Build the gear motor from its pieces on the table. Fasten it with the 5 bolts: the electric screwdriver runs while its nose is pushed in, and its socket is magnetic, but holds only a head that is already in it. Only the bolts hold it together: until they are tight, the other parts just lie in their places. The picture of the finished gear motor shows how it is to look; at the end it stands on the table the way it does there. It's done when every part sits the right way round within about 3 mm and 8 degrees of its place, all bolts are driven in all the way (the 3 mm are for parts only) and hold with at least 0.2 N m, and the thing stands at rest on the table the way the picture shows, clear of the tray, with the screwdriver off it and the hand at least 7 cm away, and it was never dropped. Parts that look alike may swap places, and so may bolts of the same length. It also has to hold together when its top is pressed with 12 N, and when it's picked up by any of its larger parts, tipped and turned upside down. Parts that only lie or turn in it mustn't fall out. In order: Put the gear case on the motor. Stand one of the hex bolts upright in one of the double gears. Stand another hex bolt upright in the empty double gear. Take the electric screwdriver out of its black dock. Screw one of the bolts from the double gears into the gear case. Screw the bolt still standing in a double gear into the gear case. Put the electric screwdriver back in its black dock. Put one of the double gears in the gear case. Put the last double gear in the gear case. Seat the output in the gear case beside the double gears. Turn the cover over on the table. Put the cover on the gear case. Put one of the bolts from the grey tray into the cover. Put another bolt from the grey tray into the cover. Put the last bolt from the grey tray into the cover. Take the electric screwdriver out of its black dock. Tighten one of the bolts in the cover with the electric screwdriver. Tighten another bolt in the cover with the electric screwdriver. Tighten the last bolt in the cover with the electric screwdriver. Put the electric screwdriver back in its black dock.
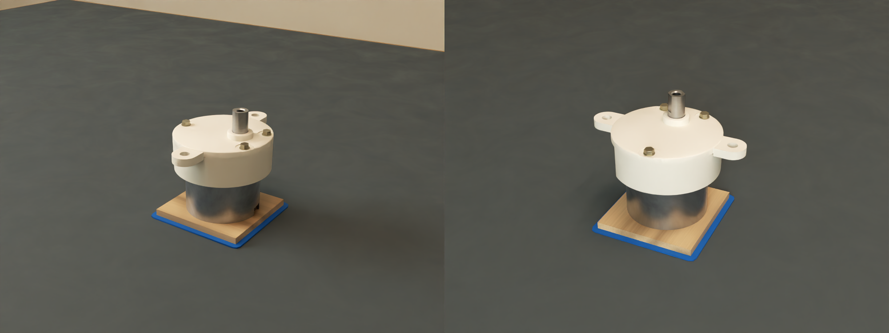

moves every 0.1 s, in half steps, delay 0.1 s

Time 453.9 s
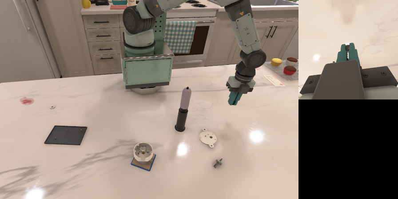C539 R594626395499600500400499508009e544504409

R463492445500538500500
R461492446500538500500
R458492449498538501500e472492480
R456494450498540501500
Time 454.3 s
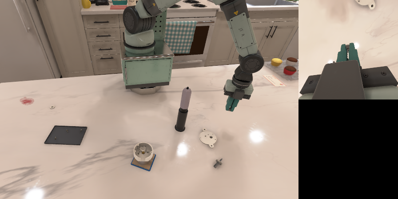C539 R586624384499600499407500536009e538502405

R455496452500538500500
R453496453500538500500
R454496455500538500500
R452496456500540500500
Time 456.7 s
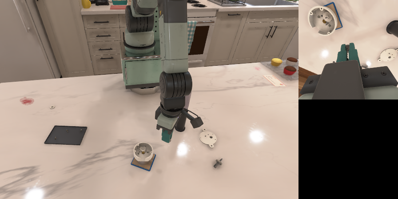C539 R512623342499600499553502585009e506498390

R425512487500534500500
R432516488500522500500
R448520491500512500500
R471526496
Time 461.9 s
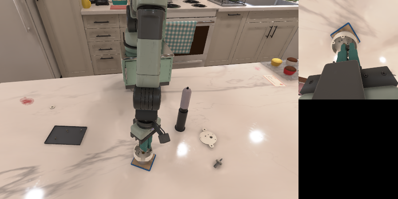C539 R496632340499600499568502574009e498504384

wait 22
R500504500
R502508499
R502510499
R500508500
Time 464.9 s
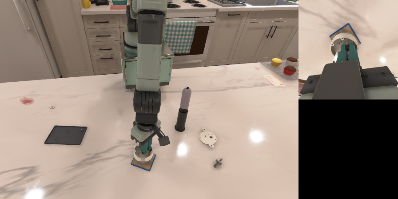C539 R497635340498600499568502574009e498506383

R500500500500500500503
hold
hold
hold
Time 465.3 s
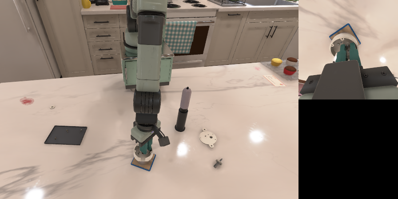C539 R497635340498600499568502574012e498506383

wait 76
R500484500
R498466501
R487458505
R470460511500502500508
R437468520500504500500
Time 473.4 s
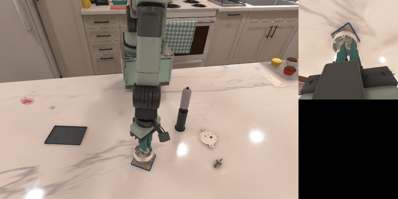C539 R496629340499600499568502574012e498502385

R412476532500506500500e434468517
R399484538500506500500
R397488539500506500500
R399492543500506500500
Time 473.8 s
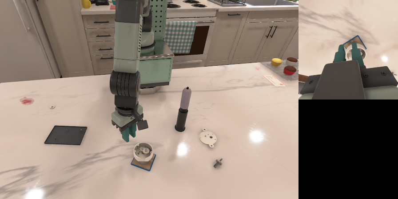C539 R479623346498600499570502571020e486495389

R399494545500508500500
R400500547502508499500
R396502548502508499500
R399502549500508500500
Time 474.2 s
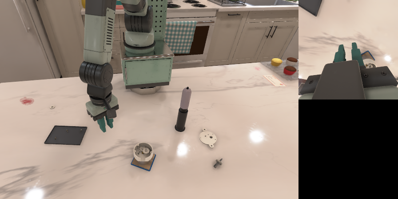C539 R457622356499600499574501567020e471492394

R403504550500508500500
R404506552500506500500
R403506554500506500500
R402508559500508500500
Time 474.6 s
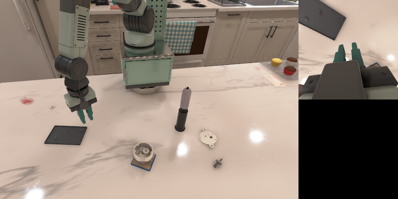C539 R433623368499600499578501563020e452492401

R406510559500508500500e429510538
R403510562502508499500
R408512563502508499500
R410514564500508500500
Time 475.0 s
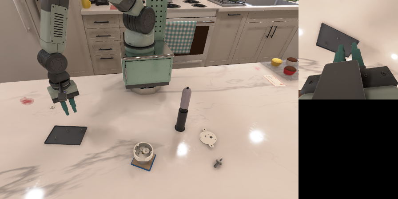C539 R415625380500600499581500559020e441494407

R414516567500508500500
R416520567500506500500
R414526569500508500500
R416530568501508502500
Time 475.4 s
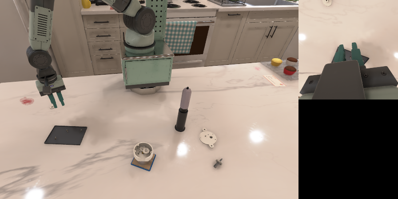C539 R396629394500600500584500554020e428498416

R420534567501508502500e442538546
R431542561
R450546545500504500500
R470546528
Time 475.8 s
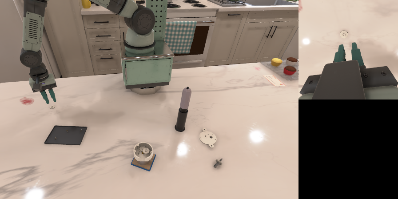C539 R378638409500600500587500549020e413509427

R487538511
R498520501
R500508500
hold
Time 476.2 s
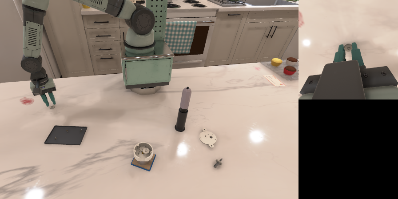C539 R375644412500600500587500549020e410514427

hold
hold
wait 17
R500504500
R500512500
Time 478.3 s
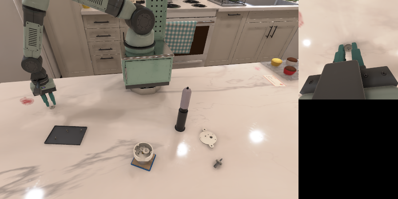C539 R375644412500600500587500549020e410514427

R500514500
R500510500
R500506500
R500504500
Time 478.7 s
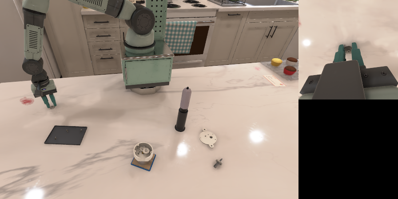C539 R375647412500600500587500549020e410516427

hold
R500502500500500500480
hold
hold
hold
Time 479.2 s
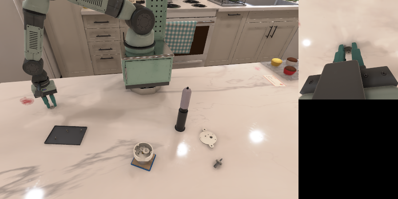C539 R375647412500600500587500549016e410516427

hold
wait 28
R500488500
R501470497500498500500
R510456481500490500500
